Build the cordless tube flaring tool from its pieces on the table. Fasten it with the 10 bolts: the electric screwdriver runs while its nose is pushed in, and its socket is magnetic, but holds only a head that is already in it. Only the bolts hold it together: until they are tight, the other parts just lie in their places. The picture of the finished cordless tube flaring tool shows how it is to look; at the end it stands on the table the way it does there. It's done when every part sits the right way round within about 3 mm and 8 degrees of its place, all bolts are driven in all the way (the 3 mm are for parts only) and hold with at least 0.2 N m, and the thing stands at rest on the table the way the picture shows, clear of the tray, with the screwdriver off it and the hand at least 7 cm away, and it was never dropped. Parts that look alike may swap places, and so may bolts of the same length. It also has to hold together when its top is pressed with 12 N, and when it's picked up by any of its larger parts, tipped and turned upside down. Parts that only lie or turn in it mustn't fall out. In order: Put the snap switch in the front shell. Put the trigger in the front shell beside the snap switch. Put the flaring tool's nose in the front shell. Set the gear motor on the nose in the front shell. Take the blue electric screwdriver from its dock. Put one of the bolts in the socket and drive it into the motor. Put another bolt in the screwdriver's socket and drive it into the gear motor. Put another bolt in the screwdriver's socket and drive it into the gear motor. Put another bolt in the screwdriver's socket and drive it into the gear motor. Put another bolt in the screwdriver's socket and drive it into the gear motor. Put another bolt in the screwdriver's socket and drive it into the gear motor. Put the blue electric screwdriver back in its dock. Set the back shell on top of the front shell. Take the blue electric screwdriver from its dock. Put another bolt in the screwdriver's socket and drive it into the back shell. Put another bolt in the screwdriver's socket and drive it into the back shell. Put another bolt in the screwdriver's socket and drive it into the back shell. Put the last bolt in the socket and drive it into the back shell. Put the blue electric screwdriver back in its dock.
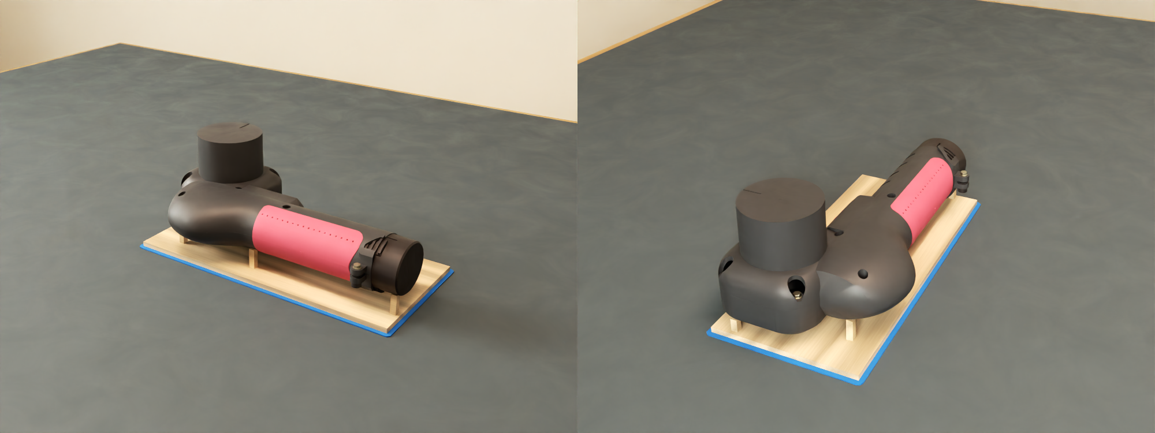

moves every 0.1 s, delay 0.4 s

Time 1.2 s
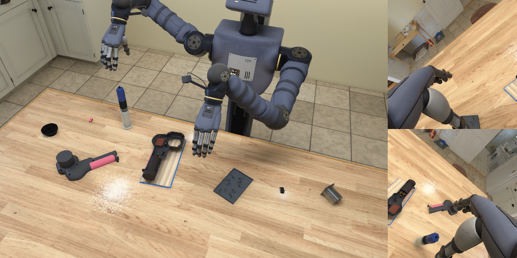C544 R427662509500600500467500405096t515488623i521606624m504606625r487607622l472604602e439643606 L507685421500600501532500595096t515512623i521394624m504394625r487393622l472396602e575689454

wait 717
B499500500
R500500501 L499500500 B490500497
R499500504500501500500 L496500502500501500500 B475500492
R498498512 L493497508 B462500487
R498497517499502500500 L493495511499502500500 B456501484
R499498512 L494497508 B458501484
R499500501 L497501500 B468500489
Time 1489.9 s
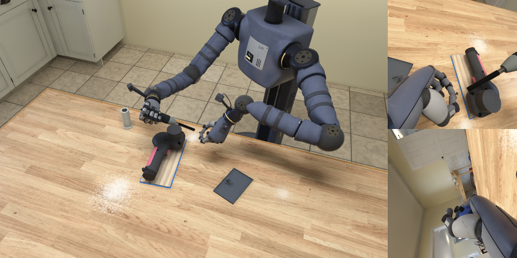C544 R464679452539431439466550421000t537564602i520537570m506536570r491534569l477532568e497720566 L507721463438564546526461588000t519460606i519448608m507455563r489457556l478459551e614685426

hold
L501499500
Rl502506478 Li502510495
hold
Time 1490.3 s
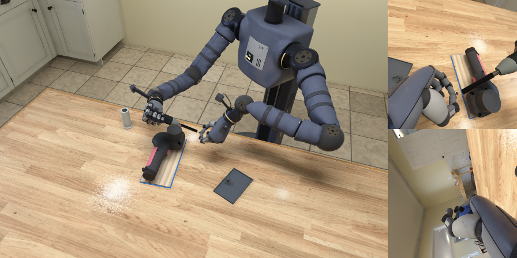C544 R465680452539430440466550420000t537564602i520537570m506536570r491534569l477532568e498721566 L507721463438564546526461588000t519460606i519448608m507455563r489457556l478459551e614685426

L500500501
hold
Rl501506478 Lt502485489
hold
hold
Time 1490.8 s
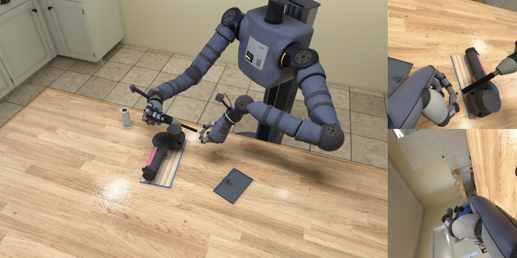C544 R465680452539430440466550420000t537564602i520537570m506536570r491534569l477533568e498720566 L507721463438563546526461588000t519460606i519448608m507455563r489457556l478459551e614685426

hold
Rm499507480
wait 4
Rm500507480
Rt496510494
hold
hold
Rr499508478
hold
Rl500506478
Lt501485489
hold
Rl501506478
hold
hold
hold
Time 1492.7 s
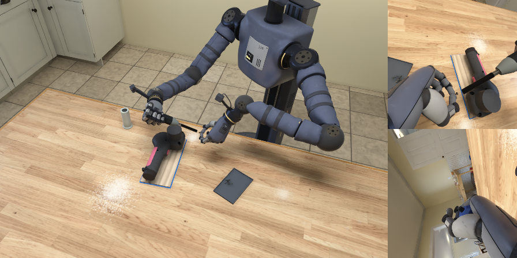C544 R465680452539431440466550420000t537564602i520537570m505536570r490534569l477532568e498720566 L507721463438564546526461588000t519460606i519448608m507455563r489457556l478459551e614685426

Rt497510494r500508478
hold
hold
Rm501507480
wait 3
Lt501485488
Rl502506478
Rm500507480
hold
L499499502
Rl501506478 L497498504
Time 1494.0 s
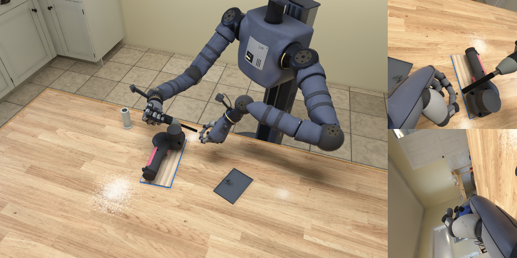C544 R465680452539430440466550420000t537564602i520537570m506536570r491534569l477532568e498720566 L507721463438564546526461588000t518460606i519448608m507455563r489457556l478459551e614685426

L496497503
L497497501
L498497500
L497498500t502489494i503514490
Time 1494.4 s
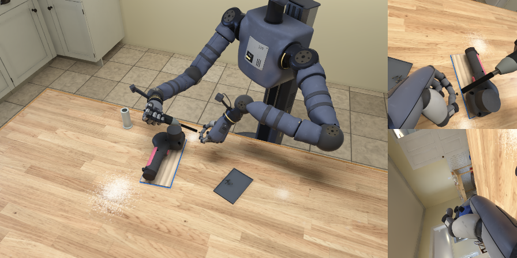C544 R465680452539431440466550420000t537564602i520537570m506536570r491534569l477533568e498720566 L507721463438564546526461588000t518460606i519448609m507455563r489457556l478459551e614685426

L497499500l500499500
L497500500t502488494
L499500500498499500500i502511492
L501499500495498500500
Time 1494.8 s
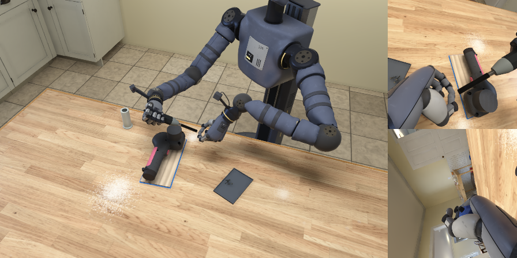C544 R465680452539431440466550420000t537564602i520537570m506536570r491534569l477533568e498720566 L505719464438563546526461588000t518458604i519449608m507455563r489457556l478459551e612685426

Rr499508478 L501499500499500500500
L501500500507504500500i502511492
Rm499507480 L501500500
L501499501498498500500
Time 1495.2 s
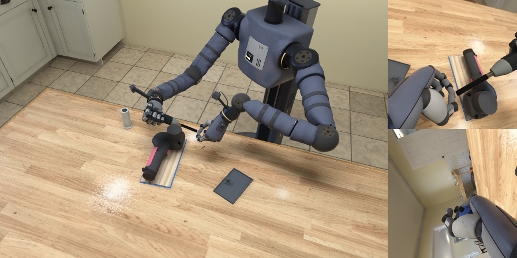C544 R465680452539431440466550420000t537564602i520537570m506536570r491534569l477533568e498720566 L504720463438565544525463589000t518458605i520450608m507455563r489457556l478458551e611686426

L500499502494496500500l500501500
L499499503496498500500
L499501501501501500500
L500502499507504500500l501500500
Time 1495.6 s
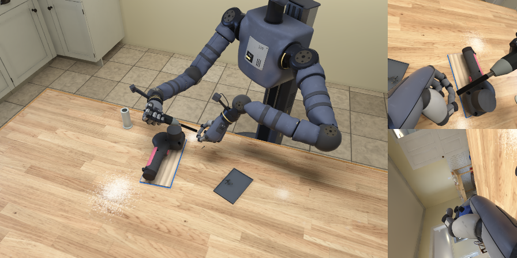C544 R465680452539431440466550420000t537564602i520537570m505536570r490534569l477533568e498720566 L505720463439563548527459587000t517458605i520450608m507455563r489457556l478458551e612685426

Rm500507480 L501501498506503500500
Rr500508478 L500498499499499500500
Rl500506478 L499498501496498500500
L499499502497499500500
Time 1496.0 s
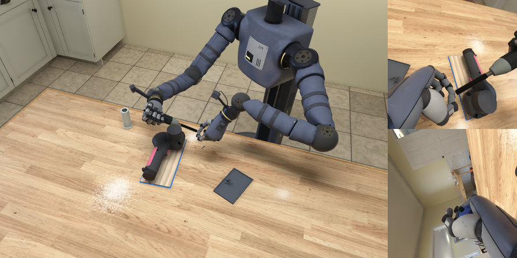C544 R465680452539430440466550420000t537564602i520537570m505536570r490534569l477533568e498720566 L504720464439563548527459587000t517458605i520450608m507455563r489457556l478459551e611686426

hold
Rl501506478 L501499500
hold
hold
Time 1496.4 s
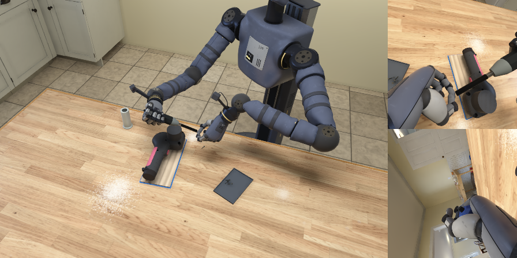C544 R465680452539430440466550420000t537564602i520537570m505536570r491534569l477532568e498720566 L504720464439564546526461588000t517458605i520450608m507455563r489457556l478458551e610686426

hold
hold
hold
Rm501507480
hold
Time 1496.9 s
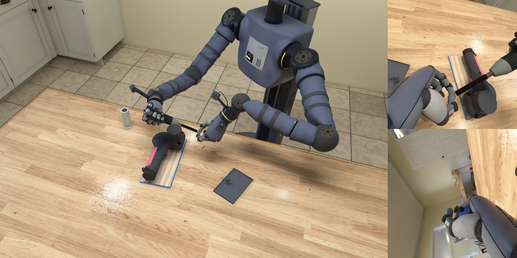C544 R465680452539431440466550420000t537564602i520537570m506536570r491534569l477532568e498720566 L504720463438564546525461588000t517458605i520450608m507455563r489457556l478458551e610686426

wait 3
Lt502489493
Rm500507480l502506478 Lt501493496i501506495m500500502r500500502l500500501
Lt501502499i500497498m500502507r501502507l501501503
Lt500508502i498490500m500501507r501502508l501502507
Lt500509502i497490501m500502508r500501504
Rl501506478 Lt500507502m499500506r500500502
Lr500500502l500500502
Rr499508478 Lr500500502
Lr500500502
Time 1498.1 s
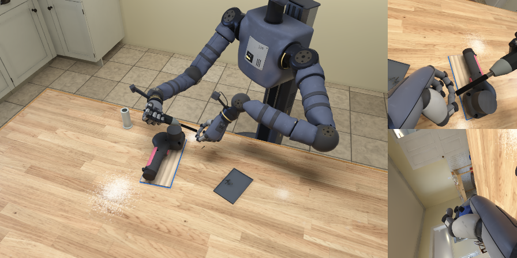C544 R465680452539431440466550420000t537564602i520537570m506536570r491534569l477533568e498720566 L504720463438564546525461588000t518462606i519444607m507456570r490459563l479460556e610686426

hold
hold
hold
hold
hold
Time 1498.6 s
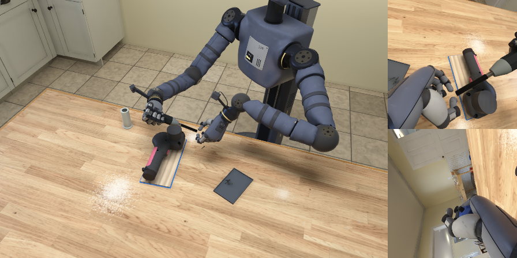C544 R465680452539430440466550420000t537564602i520537570m506536570r491534569l477532568e498720566 L504720463438564546525461588004t518467607i518439608m506457575r490459566l479460559e610686426

hold
hold
Rm499507480
Rr500508478
hold
hold
hold
Rm500507480
hold
hold
Rl500506478
hold
hold
Rl501506478
hold
hold
hold
hold
hold
hold
Rm501507480
hold
hold
Rr499508478l502506478
hold
hold
Rm500507480
Rl501506478
hold
hold
hold
hold
hold
Rr500508478
hold
hold
hold
hold
hold
hold
Rm499507480
hold
hold
hold
hold
Rm500507480
Rl500506478
hold
hold
Rr499508478l501506478
hold
hold
hold
hold
hold
hold
hold
Rr500508478
Rm501507480
Rl502506478
hold
hold
hold
Rl501506478
Rm500507480
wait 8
L501500500
R498497500r499508478 L504503501500502500500t500499500i500501500
R495495500 L507506502499505500500
R491492498502500500500 L506508502496512498500
R488490496505500501500m499507480 L502509502494519497500
R484489494510502503500 L500512503492526497500e502491498
R481490494515504505500 L499514504490531496500
R478490495517506504500 L499514505489533497500
